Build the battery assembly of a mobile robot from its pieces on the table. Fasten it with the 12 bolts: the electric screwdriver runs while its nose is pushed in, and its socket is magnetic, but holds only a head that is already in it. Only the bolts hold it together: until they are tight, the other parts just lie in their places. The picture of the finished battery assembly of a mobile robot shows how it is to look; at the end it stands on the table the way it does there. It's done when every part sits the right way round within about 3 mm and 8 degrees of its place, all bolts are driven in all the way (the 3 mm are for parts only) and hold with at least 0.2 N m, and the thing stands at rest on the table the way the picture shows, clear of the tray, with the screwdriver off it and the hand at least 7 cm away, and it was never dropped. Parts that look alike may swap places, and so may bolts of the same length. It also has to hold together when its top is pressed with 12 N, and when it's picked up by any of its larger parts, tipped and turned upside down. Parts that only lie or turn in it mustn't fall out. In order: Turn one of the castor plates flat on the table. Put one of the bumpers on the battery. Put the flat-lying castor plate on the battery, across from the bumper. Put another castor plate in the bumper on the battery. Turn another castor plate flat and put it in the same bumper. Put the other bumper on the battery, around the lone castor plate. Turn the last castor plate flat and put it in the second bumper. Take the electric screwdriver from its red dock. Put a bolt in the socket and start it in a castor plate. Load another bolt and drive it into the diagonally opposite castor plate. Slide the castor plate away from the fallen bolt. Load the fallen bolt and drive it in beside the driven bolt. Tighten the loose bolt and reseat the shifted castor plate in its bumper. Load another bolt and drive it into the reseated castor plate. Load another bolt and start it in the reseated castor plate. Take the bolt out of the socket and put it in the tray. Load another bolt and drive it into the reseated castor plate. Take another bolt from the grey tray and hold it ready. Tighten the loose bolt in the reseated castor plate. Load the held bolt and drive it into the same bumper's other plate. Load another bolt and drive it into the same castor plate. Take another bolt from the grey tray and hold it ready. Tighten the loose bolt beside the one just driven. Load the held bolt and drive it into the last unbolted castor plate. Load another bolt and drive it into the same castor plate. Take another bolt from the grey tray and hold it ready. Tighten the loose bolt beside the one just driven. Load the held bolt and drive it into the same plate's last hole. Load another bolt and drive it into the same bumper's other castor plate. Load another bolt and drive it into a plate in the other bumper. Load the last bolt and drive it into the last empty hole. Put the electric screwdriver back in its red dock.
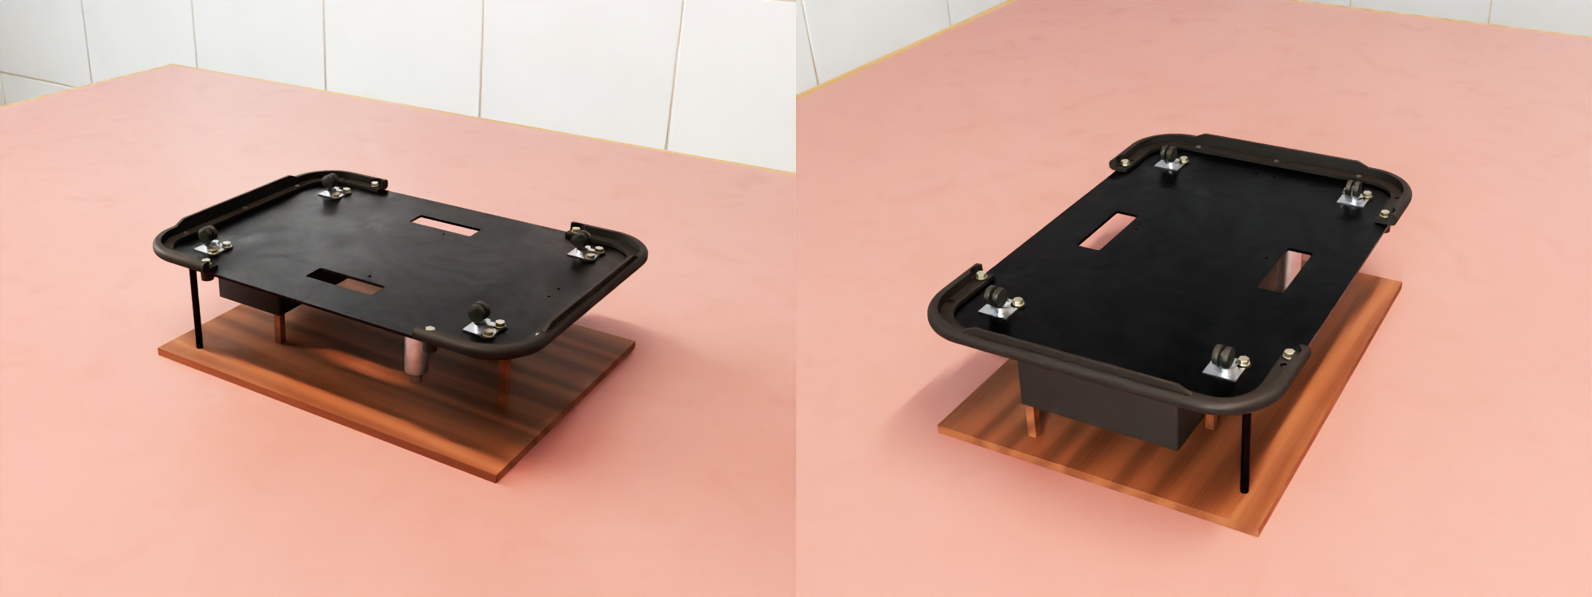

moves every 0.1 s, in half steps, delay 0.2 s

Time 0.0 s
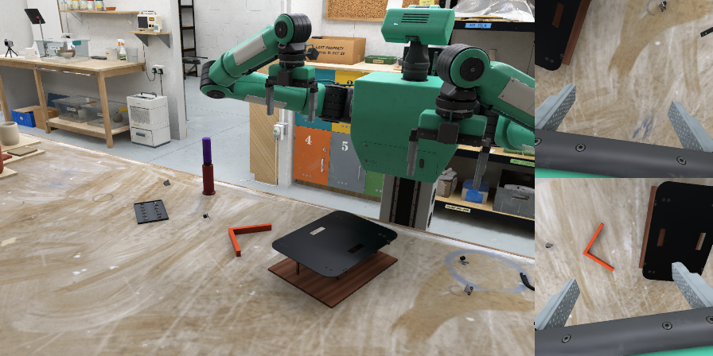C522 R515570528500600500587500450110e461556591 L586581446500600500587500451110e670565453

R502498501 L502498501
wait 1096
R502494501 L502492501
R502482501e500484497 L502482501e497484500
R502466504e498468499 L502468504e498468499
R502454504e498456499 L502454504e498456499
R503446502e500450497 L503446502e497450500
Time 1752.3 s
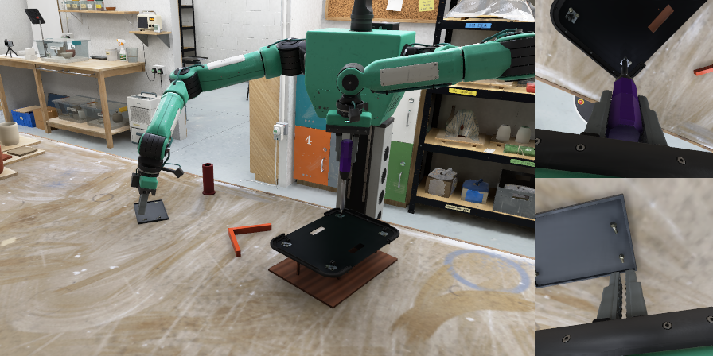C522 R401654553476597491534500406006e426569645 L553599525501600505403500523028e642527504

hold
hold
hold
hold
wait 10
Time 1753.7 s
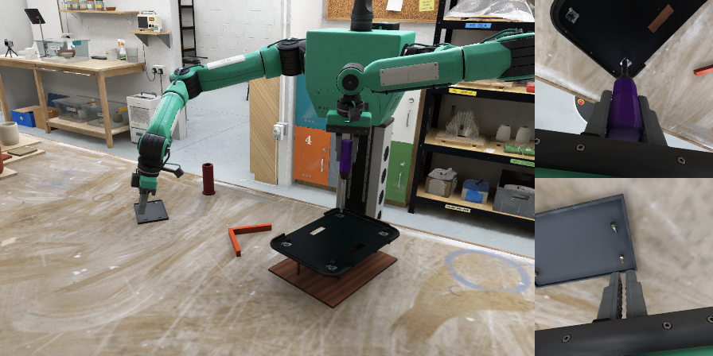C522 R401654553476597491534500406006e426569645 L553599525501600505403500523028e642527504

hold
hold
hold
hold
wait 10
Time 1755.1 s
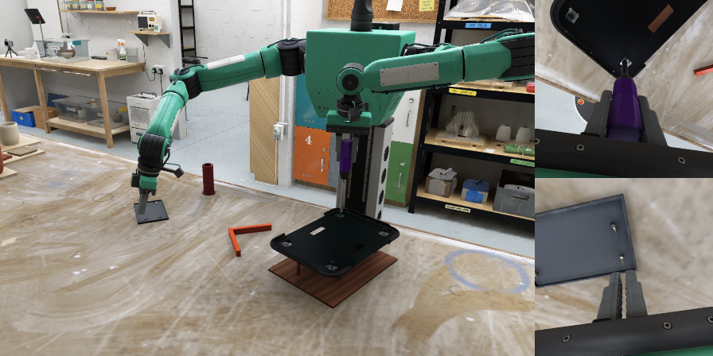C522 R401654553476597491534500406006e426569645 L553599525501600505403500523028e642527504

hold
hold
hold
hold
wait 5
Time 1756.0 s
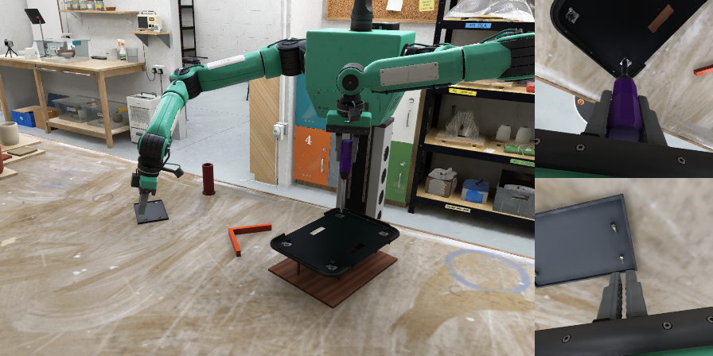C522 R401654553476597491534500406006e426569645 L553599525501600505403500523028e642527504

hold
hold
hold
hold
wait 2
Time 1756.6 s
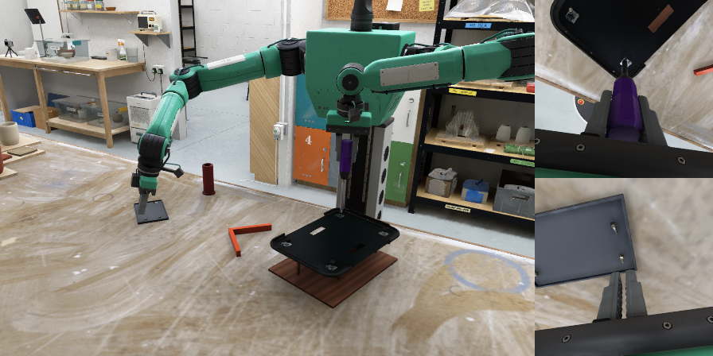C522 R401654553476597491534500406006e426569645 L553599525501600505403500523028e642527504

hold
hold
hold
hold
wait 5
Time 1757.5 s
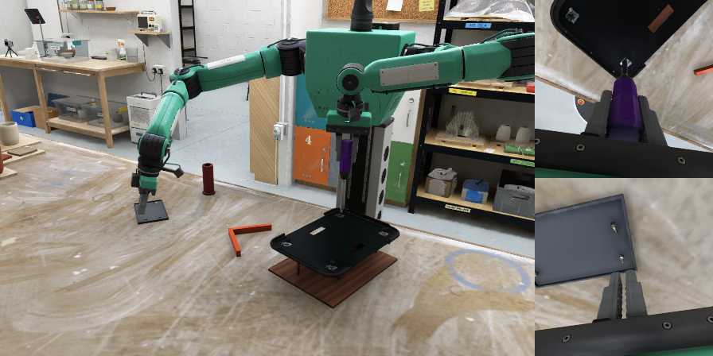C522 R401654553476597491534500406006e426569645 L553599525501600505403500523028e642527504

hold
hold
hold
hold
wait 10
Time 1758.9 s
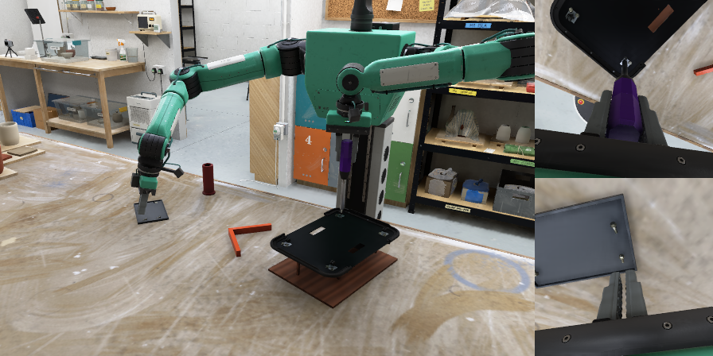C522 R401654553476597491534500406006e426569645 L553599525501600505403500523028e642527504

hold
hold
hold
hold
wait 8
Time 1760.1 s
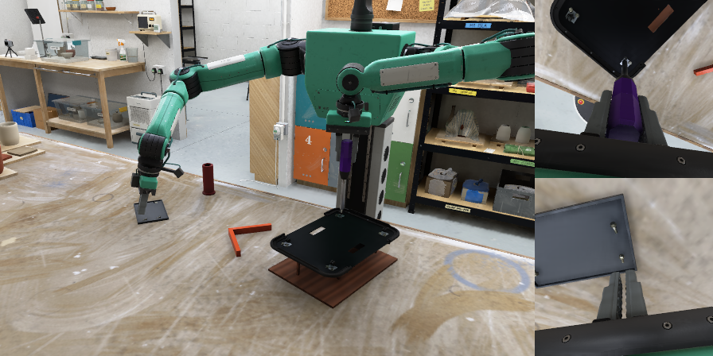C522 R401654553476597491534500406006e426569645 L553599525501600505403500523028e642527504

hold
hold
hold
hold
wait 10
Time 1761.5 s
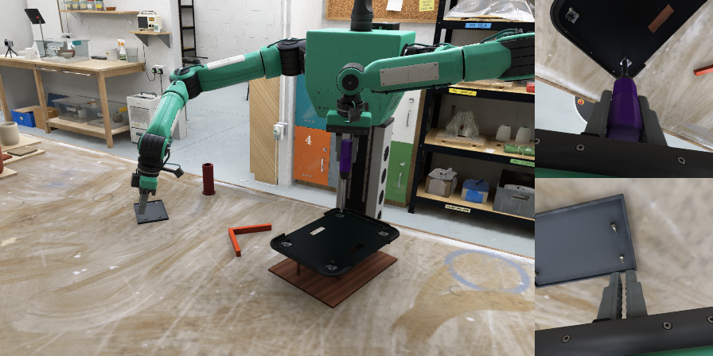C522 R401654553476597491534500406006e426569645 L553599525501600505403500523028e642527504

hold
hold
hold
hold
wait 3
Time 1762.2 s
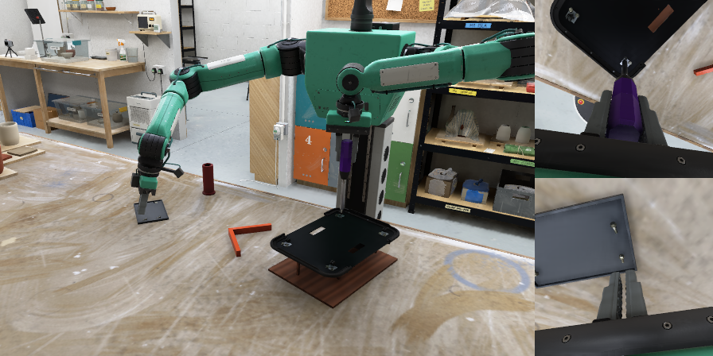C522 R401654553476597491534500406006e426569645 L553599525501600505403500523028e642527504

hold
hold
hold
hold
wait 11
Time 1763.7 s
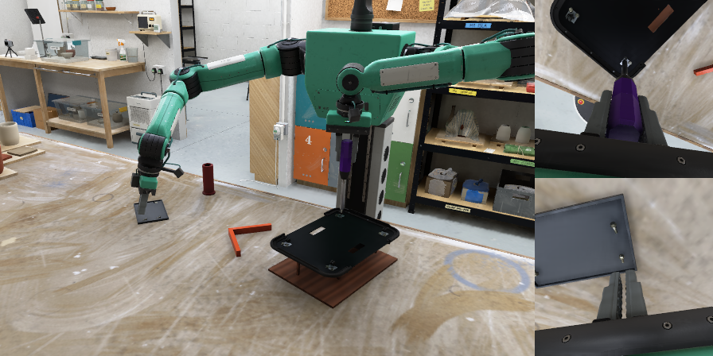C522 R401654553476597491534500406006e426569645 L553599525501600505403500523028e642527504

hold
hold
hold
hold
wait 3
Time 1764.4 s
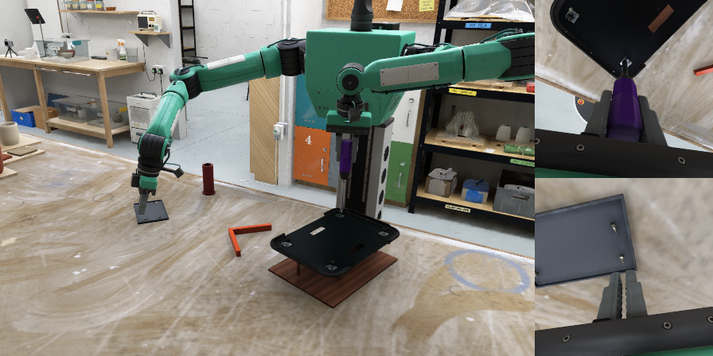C522 R401654553476597491534500406006e426569645 L553599525501600505403500523028e642527504

hold
hold
hold
hold
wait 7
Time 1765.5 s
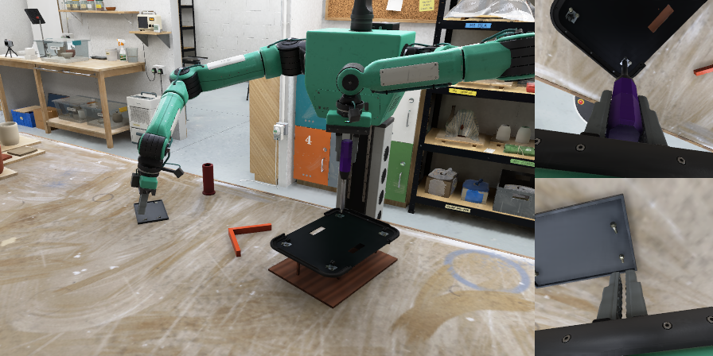C522 R401654553476597491534500406006e426569645 L553599525501600505403500523028e642527504

hold
hold
hold
hold
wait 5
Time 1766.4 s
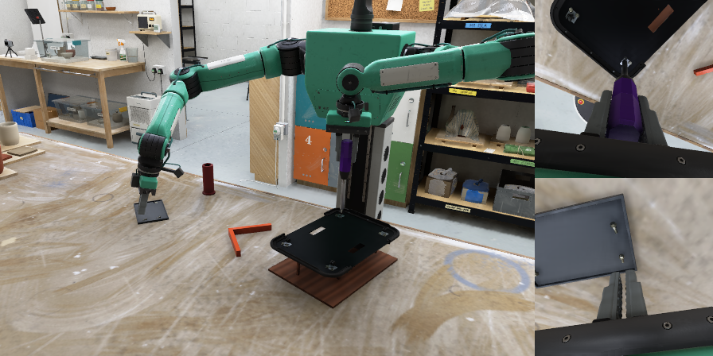C522 R401654553476597491534500406006e426569645 L553599525501600505403500523028e642527504

hold
hold
hold
hold
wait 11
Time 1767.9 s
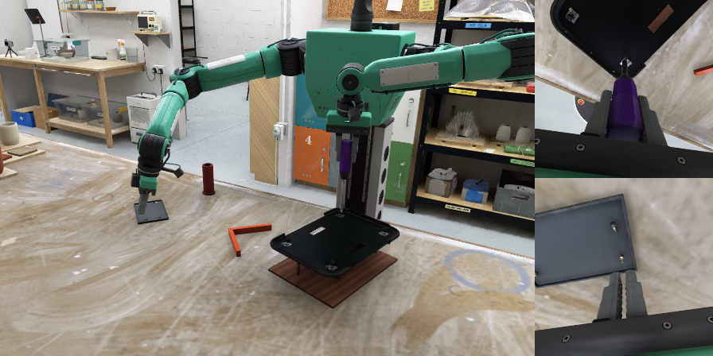C522 R401654553476597491534500406006e426569645 L553599525501600505403500523028e642527504

hold
hold
hold
hold
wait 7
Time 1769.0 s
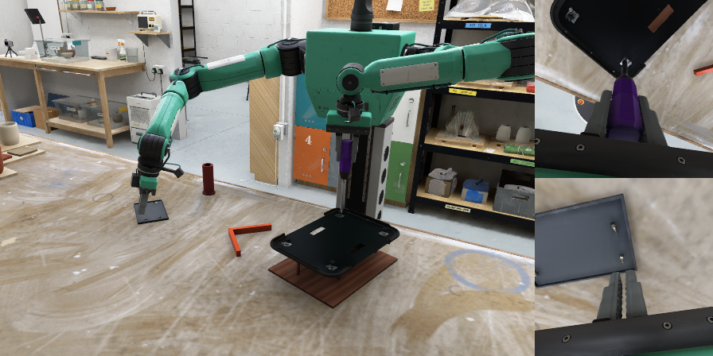C522 R401654553476597491534500406006e426569645 L553599525501600505403500523028e642527504

hold
hold
hold
hold
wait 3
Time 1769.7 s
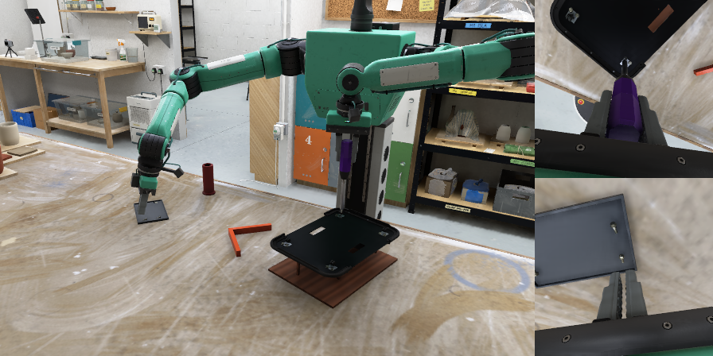C522 R401654553476597491534500406006e426569645 L553599525501600505403500523028e642527504

hold
hold
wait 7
R502498501
R502502501 L502500501
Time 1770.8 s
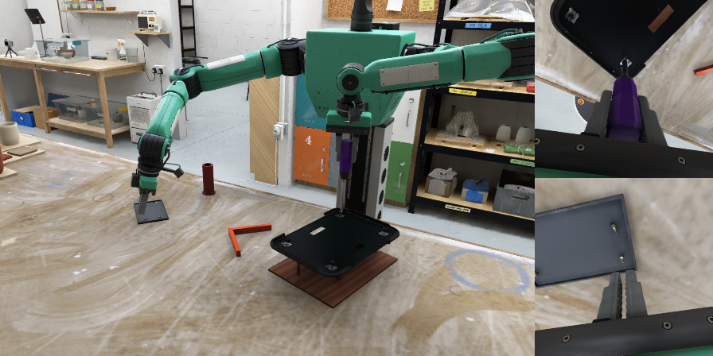C522 R401654553476597491534500406006e426569645 L553599525501600505403500523028e642527504

R502506501 L502504501
R502512501 L502508501
R502516501500498500500 L503510500
R502516501 L502508501
R502514501 L502506501
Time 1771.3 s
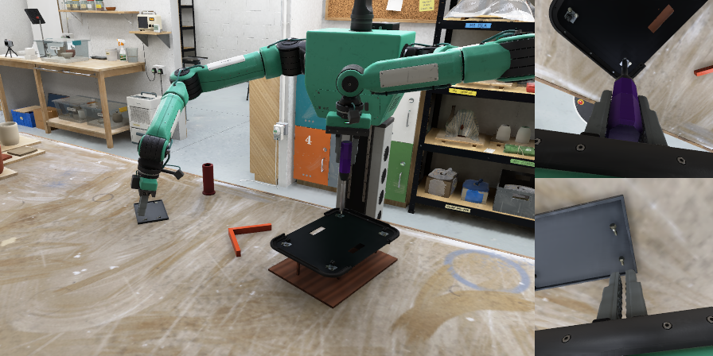C522 R401656553476597491534500406006e426570644 L553600525501600505403500523028e642528504

R502510501
R502508501 L503500502
R503504502 L503502502499500502500
hold
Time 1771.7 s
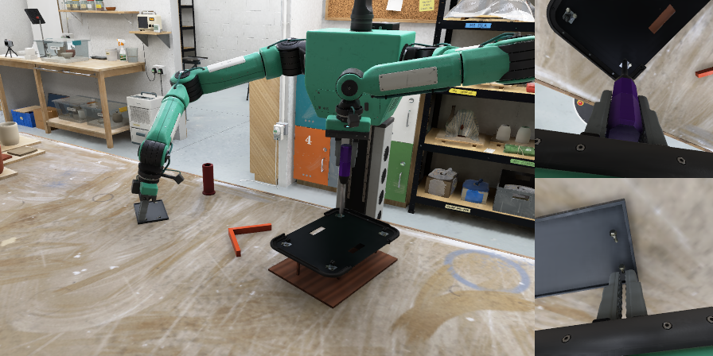C522 R401660553476597491535500406006e427571643 L553602525501600505403500523028e642529503

hold
R502498501500500500497 L502498501
L498498503
hold
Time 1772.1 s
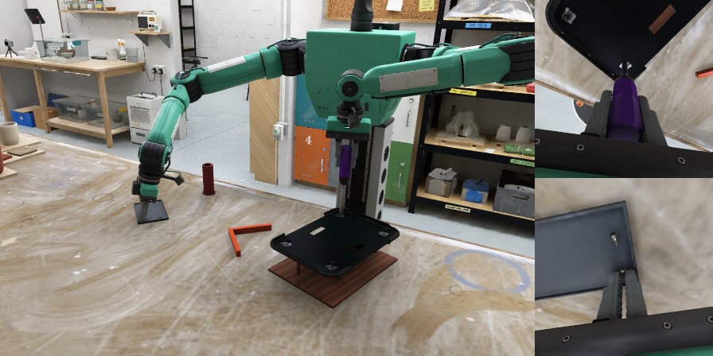C522 R401661553476597491535500406006e427572643 L553603525501600504403500523028e642530503

hold
L504498501
L507498500
hold
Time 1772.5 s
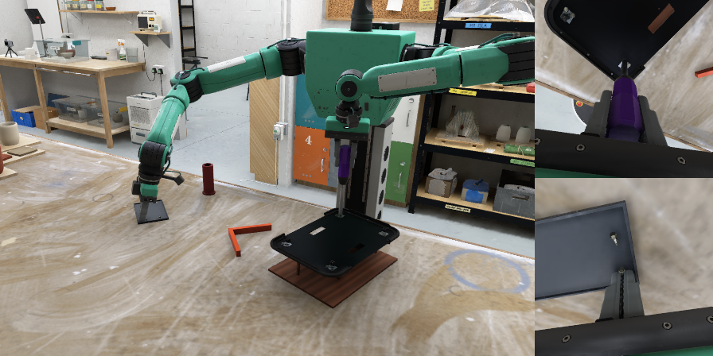C522 R401661553476597491535500406002e427572643 L553603525501600504403500523028e641530503

L499498502
L496498502
L500498500
L504498501
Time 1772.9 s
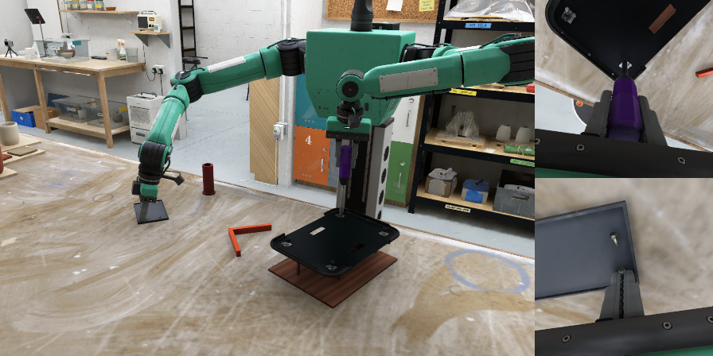C522 R401661553476597491535500406002e427572643 L553603525501600504403500523028e642530503

L506498502
hold
L499496502
L496496502
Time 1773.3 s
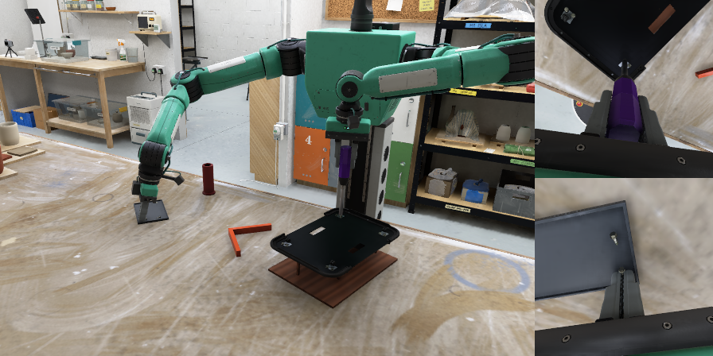C522 R401661553476597491535500406002e427572643 L553604525501600504403500523028e642530503

L500498500
hold
hold
hold
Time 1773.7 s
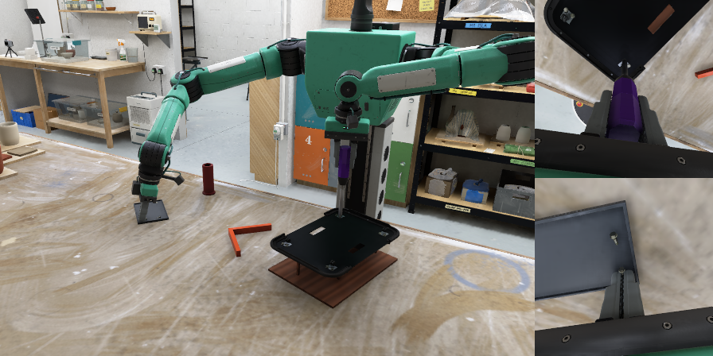C522 R401661553476597491535500406002e427572643 L552604525501600504403500523028e641530503

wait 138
R502496501
R502490501 L504496501
R504482501 L506496502
R507474500498500499500
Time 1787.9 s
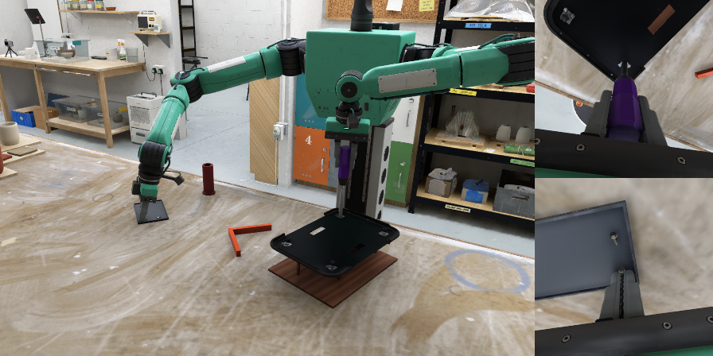C522 R401660553476597491535500406002e427572643 L553604525501600504403500523028e641530503

R516468499501504496500 L505498504
R529464494503508490500
R550462487505512484500 L502498501
R566466484505514476500 L500498500
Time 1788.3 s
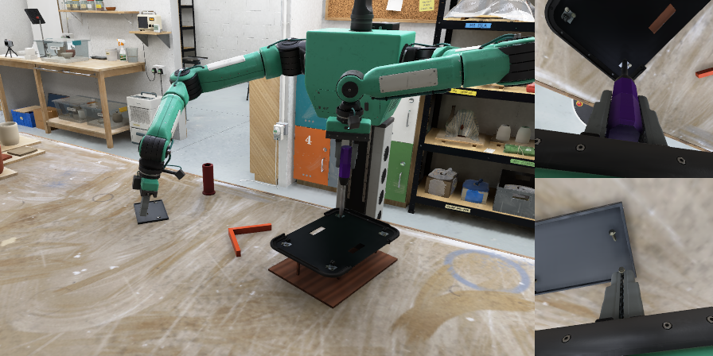C522 R404655552478597492533500406002e426570644 L553604525501600504403500523028e642530503

R583472482507520470500
R597476480507524463500 L503498502
R605480476508526459500 L502496501
R607482473505528456500e512512464 L499496502
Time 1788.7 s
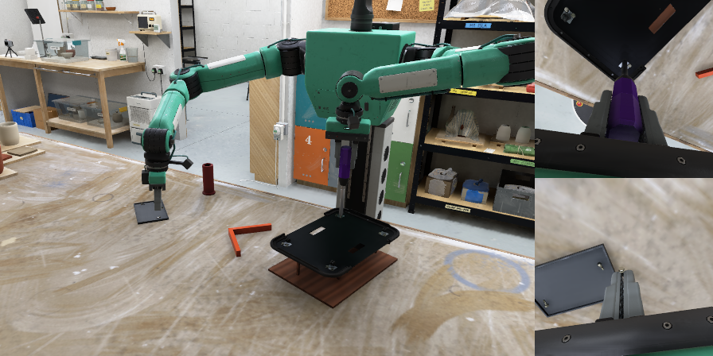C522 R419649548496600498521499402002e427569641 L553604525501600504403500523028e642530503

R608480468502528457500 L499498502
R608478465501526456500 L502498501
R609478464499526454500 L504498501
R609478464497528458500 L507498500
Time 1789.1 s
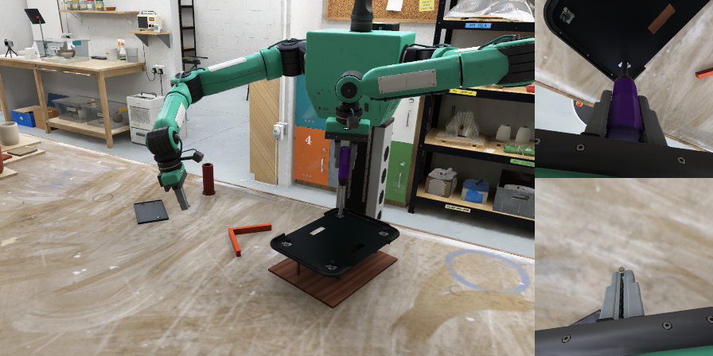C522 R442645542528596499500499400002e429571635 L553604525501600504403500523028e641530503

R611476465494528458500 L503498502
R606474464489528457500 L496498505
R607474463488528456500 L498496503
R606476464487528458500 L504496501
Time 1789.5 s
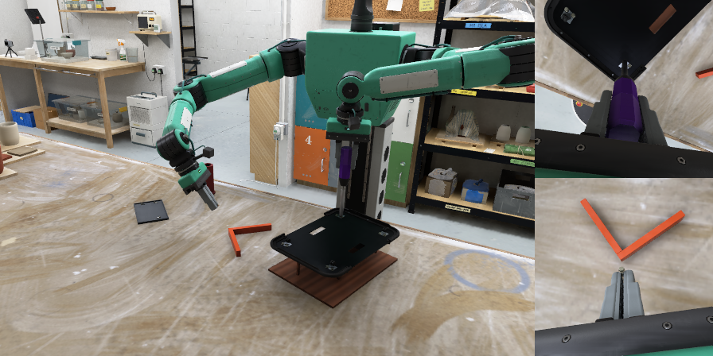C522 R465640534556582487479499402002e431578633 L553604525501600504403500523028e642531503

R601476465486526462500
R592476466486524465500e519542504 L503498502
R573480472487520470500 L500498503
R555488479489516477500 L499498502
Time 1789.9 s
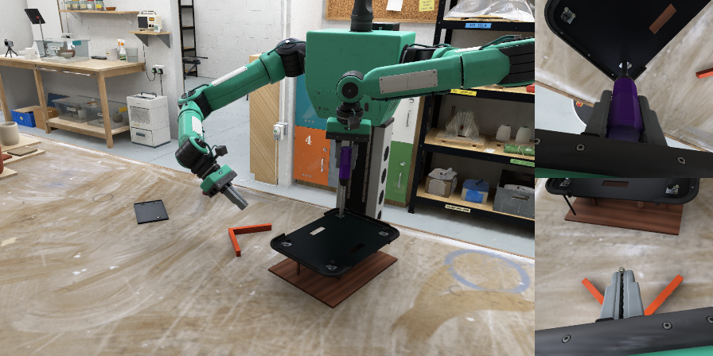C522 R488635526573561468460500408002e434588635 L553604525501600504403500523028e642531503

R538490486491512486500
R523492492494508491500
R511496498
R504496501498500499500
